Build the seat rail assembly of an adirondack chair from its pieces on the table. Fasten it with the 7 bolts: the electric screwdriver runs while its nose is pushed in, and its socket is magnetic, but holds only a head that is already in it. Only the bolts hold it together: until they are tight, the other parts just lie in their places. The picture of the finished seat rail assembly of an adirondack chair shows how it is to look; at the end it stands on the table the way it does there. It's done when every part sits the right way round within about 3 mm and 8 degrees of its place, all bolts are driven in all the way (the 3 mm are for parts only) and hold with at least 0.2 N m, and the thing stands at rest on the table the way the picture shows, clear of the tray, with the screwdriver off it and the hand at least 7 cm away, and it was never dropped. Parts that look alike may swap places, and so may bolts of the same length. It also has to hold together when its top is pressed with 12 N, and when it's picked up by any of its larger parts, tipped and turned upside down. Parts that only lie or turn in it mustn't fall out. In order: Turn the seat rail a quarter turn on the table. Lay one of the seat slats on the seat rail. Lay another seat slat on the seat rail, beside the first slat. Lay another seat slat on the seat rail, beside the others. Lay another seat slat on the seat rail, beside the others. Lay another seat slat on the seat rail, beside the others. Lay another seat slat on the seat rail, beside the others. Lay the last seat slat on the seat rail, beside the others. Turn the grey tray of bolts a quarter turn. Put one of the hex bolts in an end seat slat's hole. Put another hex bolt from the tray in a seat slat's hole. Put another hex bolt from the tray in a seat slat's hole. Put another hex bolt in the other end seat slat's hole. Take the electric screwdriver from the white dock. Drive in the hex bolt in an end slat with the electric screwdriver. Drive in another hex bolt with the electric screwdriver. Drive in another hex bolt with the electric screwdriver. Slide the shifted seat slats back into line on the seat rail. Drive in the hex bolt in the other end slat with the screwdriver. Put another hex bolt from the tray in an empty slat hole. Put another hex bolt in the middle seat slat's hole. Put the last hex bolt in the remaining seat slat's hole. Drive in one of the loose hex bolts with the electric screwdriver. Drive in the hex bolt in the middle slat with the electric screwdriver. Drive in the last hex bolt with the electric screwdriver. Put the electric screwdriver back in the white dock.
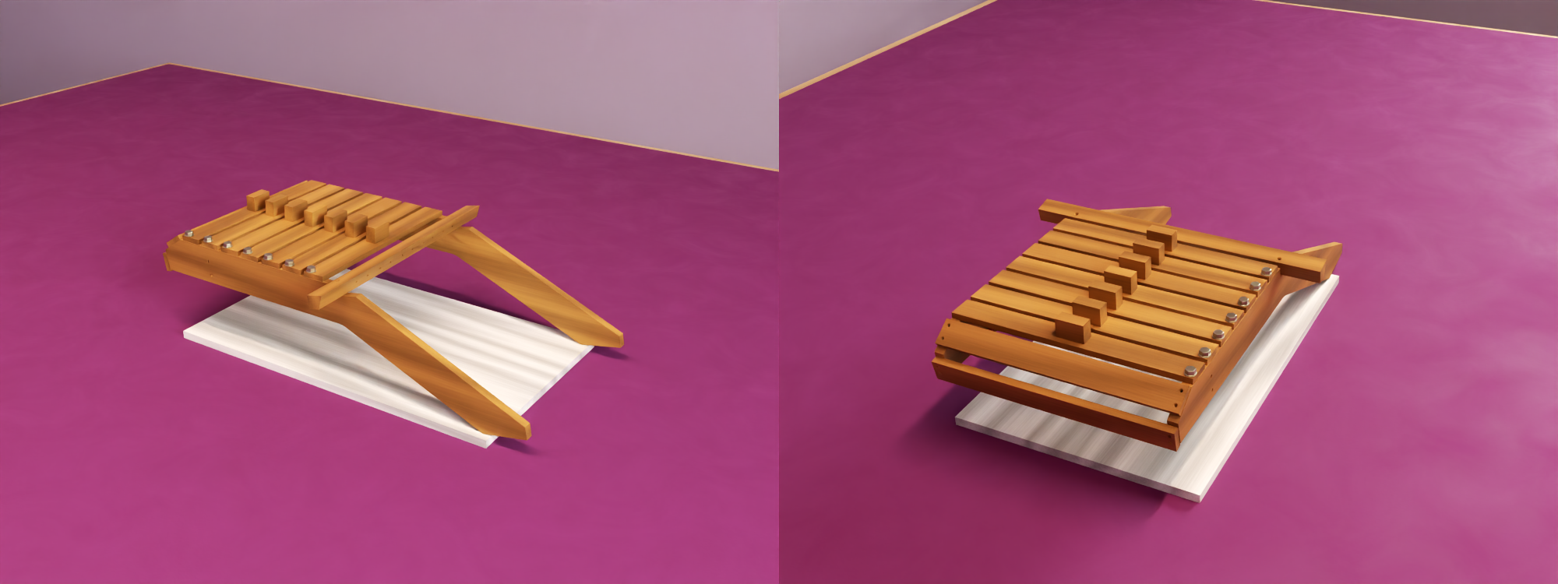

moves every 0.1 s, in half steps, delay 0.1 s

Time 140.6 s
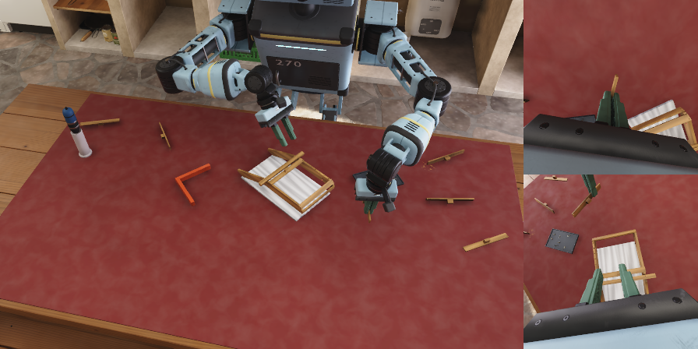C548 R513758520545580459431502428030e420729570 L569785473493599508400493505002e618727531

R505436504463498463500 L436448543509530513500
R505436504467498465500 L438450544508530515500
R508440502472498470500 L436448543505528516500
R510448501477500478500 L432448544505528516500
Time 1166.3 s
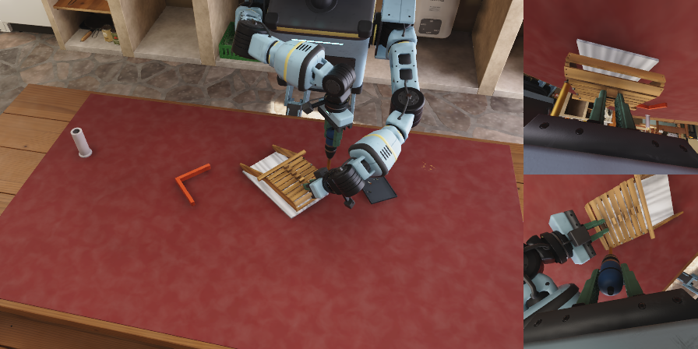C548 R544749509499600499454500589036e485692558 L528788500456571556421500438016e600734528

R502512501
hold
R500508500 L501516503
R501508498
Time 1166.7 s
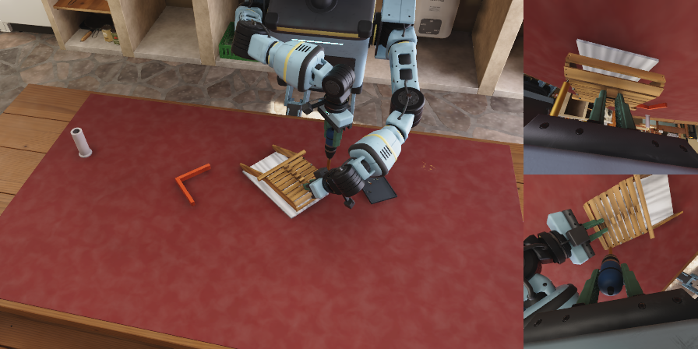C548 R544749510500600499454500589036e484692558 L528788500456571555421500438016e600734528

R501510498
hold
R501510498
hold
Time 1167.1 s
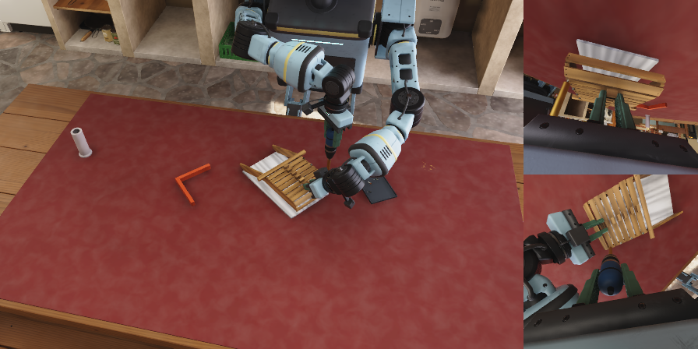C548 R544749509500600500454500589036e484692558 L528788500456571555421499438016e600734528

hold
hold
hold
hold
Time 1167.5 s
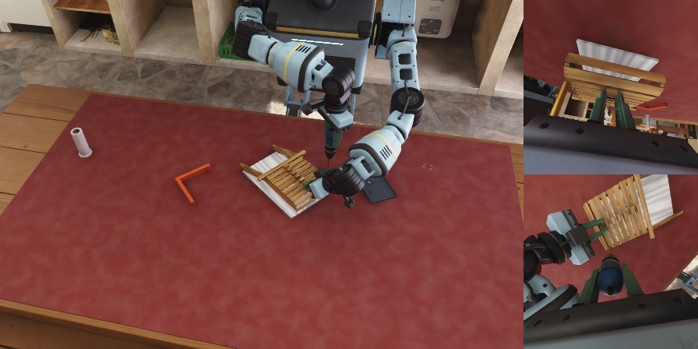C548 R544749509500600500454500589036e485692558 L528788500456571555421499438016e600734528

L502516501
hold
hold
hold
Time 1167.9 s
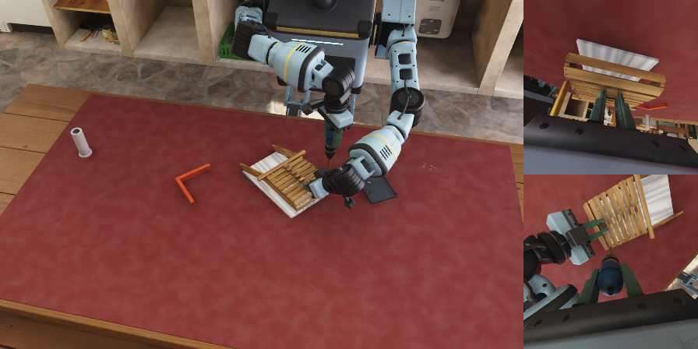C548 R544749509499600500454500589036e485692558 L528788500456571555421500438016e600734528

hold
hold
hold
hold
